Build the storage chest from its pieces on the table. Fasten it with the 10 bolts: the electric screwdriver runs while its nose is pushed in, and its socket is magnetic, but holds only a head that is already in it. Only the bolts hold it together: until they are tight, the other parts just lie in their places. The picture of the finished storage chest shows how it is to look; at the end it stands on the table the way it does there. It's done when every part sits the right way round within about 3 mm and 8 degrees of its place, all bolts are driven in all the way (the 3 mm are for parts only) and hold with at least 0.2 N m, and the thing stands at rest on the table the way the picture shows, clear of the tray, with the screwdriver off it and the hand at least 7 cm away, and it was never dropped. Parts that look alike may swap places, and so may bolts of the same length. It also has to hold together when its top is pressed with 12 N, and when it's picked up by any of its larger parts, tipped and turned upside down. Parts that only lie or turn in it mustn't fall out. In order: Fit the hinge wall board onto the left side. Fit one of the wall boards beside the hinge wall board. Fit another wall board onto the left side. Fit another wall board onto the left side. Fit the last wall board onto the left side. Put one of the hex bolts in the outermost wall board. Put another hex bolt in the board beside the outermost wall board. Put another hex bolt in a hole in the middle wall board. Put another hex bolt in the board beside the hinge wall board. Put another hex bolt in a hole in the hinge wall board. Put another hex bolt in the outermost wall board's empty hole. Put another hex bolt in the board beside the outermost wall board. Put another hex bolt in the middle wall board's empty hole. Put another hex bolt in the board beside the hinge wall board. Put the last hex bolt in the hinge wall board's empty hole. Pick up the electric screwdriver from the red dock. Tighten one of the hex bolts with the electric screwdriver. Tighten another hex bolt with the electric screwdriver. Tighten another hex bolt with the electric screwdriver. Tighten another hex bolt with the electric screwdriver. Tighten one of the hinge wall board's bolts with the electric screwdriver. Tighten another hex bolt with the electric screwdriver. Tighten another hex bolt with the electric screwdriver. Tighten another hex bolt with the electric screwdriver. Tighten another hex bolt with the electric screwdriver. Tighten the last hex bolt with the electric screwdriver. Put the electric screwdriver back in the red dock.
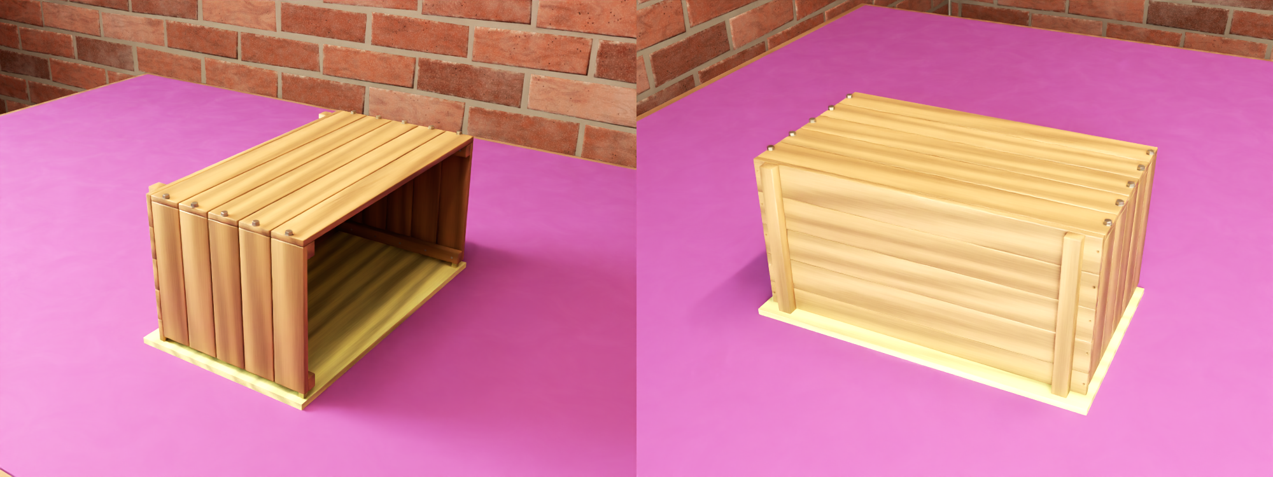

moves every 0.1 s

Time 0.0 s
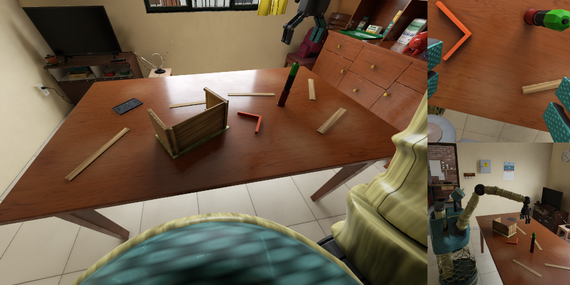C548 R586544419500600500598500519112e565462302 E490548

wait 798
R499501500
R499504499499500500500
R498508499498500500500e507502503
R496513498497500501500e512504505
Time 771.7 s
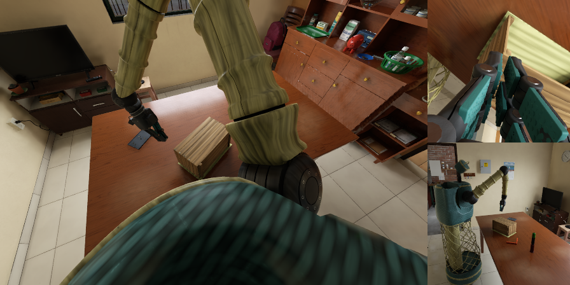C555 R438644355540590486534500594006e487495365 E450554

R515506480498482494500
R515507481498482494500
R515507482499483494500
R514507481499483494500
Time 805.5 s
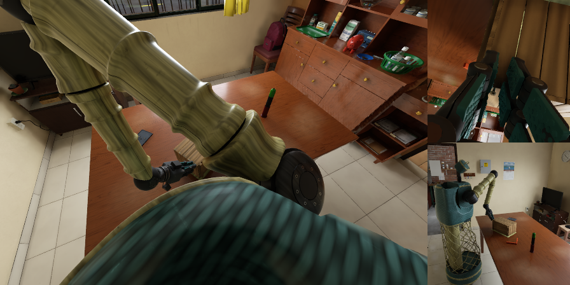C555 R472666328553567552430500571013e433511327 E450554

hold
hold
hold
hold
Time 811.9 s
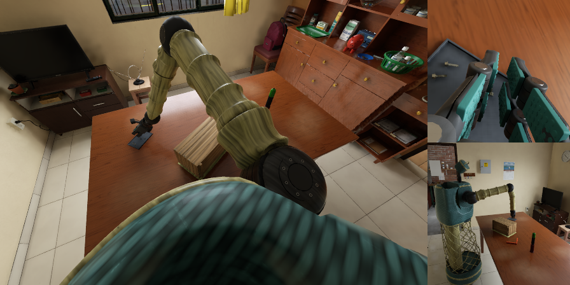C555 R372694405430571507510500600013e472550385 E450554

hold
hold
hold
hold
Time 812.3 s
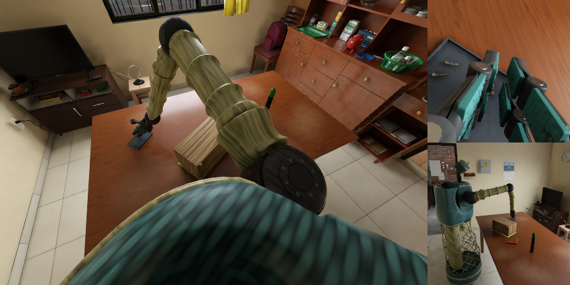C555 R372694404430571507510500600013e472550384 E450554

hold
hold
hold
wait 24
R498501499500498500500e504504503
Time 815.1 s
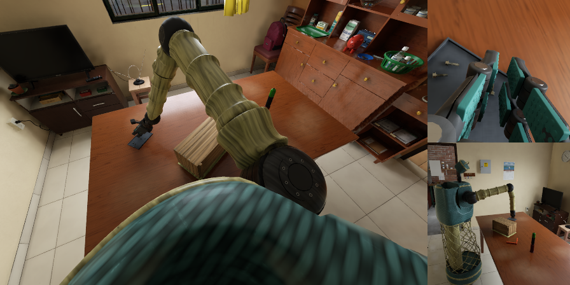C555 R372694404430571507510500600013e472550385 E450554

R497503499500496500500
R498505499499494500500e519517513
R499506500499493500500
R500505501500494500500e513514508
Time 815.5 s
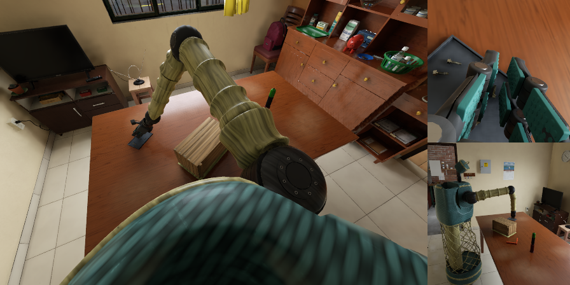C555 R371697404429571500501501600013e478556389 E450554

R500504500
R499502498e494499497
R500502499
hold
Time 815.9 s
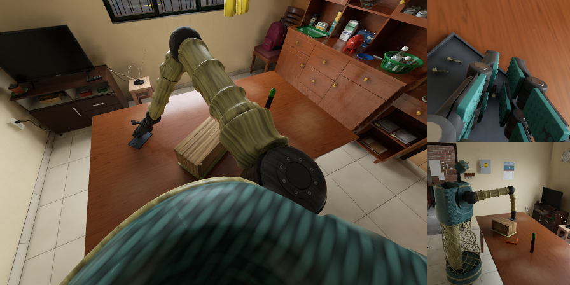C555 R371697405429571499499500600013e477557389 E450554

hold
hold
hold
hold
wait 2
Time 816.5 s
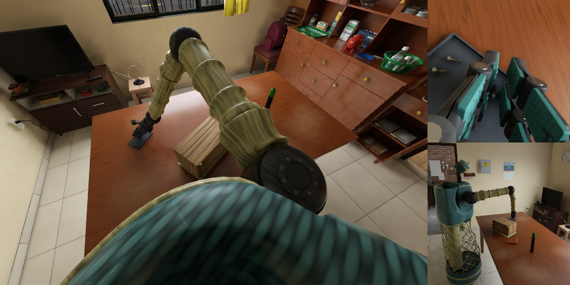C555 R371697404429571499499501600013e477557389 E450554

hold
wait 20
R500502500500500500493
R500502500500500500493
R500502500500500499493
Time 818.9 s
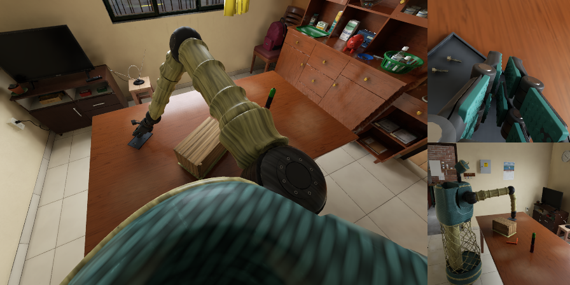C555 R371697404429570499499501600008e477557389 E450554

hold
hold
hold
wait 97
R500501499
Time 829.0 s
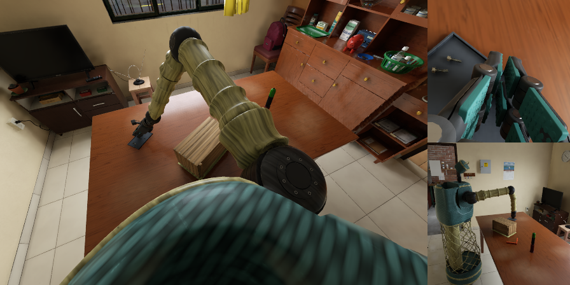C555 R371697404429571499499501600006e477557389 E450554

R500498499
R501493499500501499500
R501485499500503498500
R501478498500506496500
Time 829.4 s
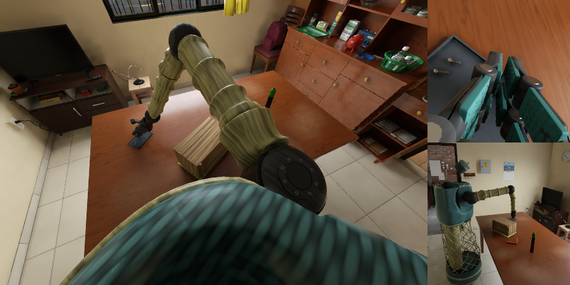C555 R371694404430572500501501600006e477553388 E450554

R500471498500509493500
R500467498499511491500
R501465499499513490500
R504466501498514489500
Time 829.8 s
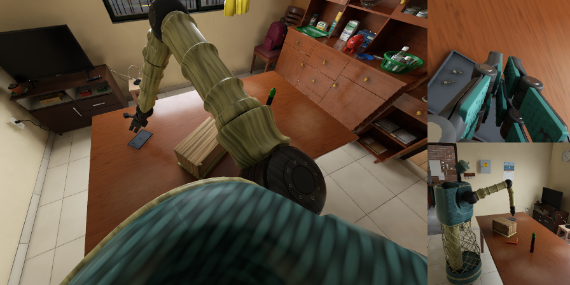C555 R372683404438578508514501599006e468534378 E450554

R504466500498515489500
R505467499497515489500
R505466498496514489500
R506465499496514489500
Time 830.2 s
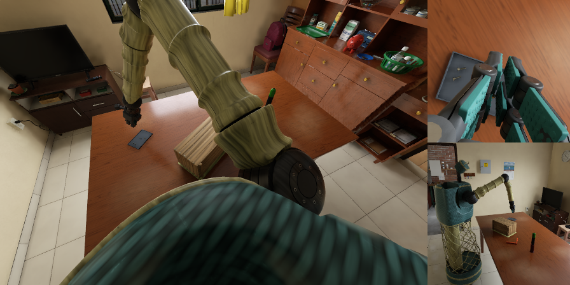C555 R374669404453587517535501594006e464518367 E450554

R505465499495515489500
R504466498494515489500
R505466497494515490500
R507465497494514491500e508481493
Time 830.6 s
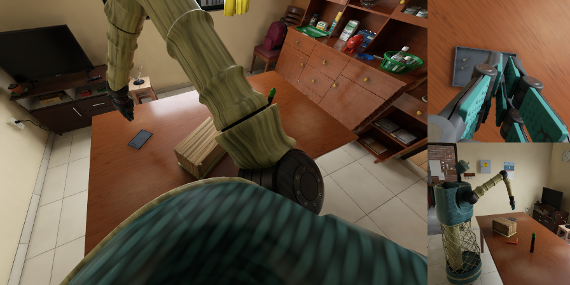C555 R376652403473595518557501582006e465508361 E450554

R507466496493514491500
R506466497493514491500
R505470496493513492500
R504474496494511494500
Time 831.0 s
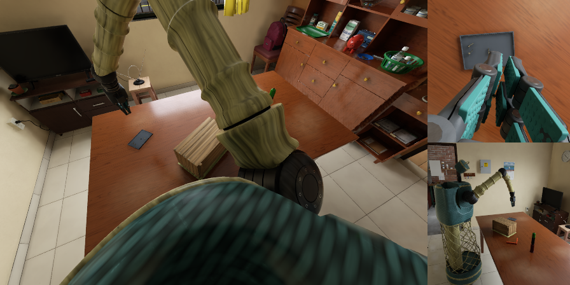C555 R379639401488599512572500569006e468501359 E450554

R504480498495509495500
R503485500496507496500e505498503
R502491501497504498500
R501496500498502499500
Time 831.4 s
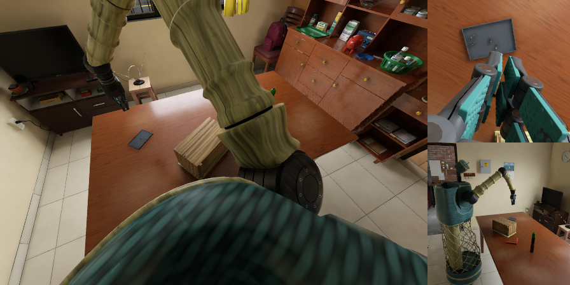C555 R381632401494600507579500562006e471500359 E450554

hold
R499499499
hold
hold
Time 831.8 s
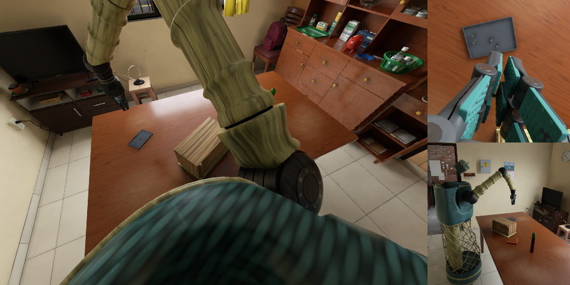C555 R381632401495600506579500561006e471500359 E450554

hold
hold
hold
R501499500 B499500497
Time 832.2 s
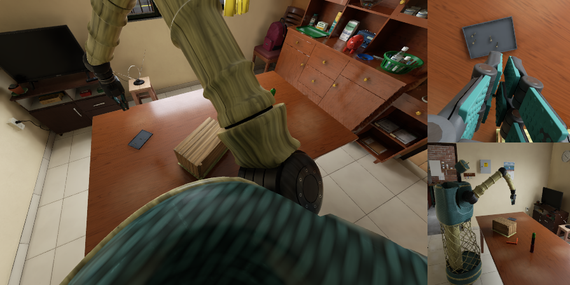C555 R381632401495600506579500561006e471500359 E450554

R506499504500501500500 B497500488
R518499512500503500500 B495500474
R532499520500505500500 B492500459
R541500525500506500500 B489501446
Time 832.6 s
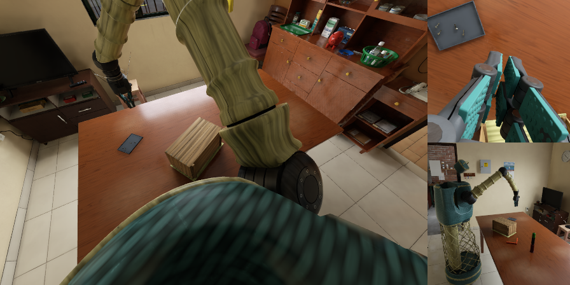C555 R388632406496600507582500558006e475499361 E450554

R541499523500506501500 B487501437
R535498519500505500500 B486501431
R526498513500504500500 B485501428
R516499508 B485501428
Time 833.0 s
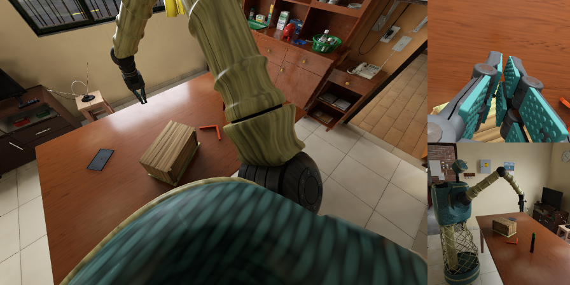C555 R403632415495600507586501551006e479496364 E450554

R508500504 B486501430
R498499498 B487501437
R487500493500499499500 B489501446
R475499486501497499500e486505495 B491501460
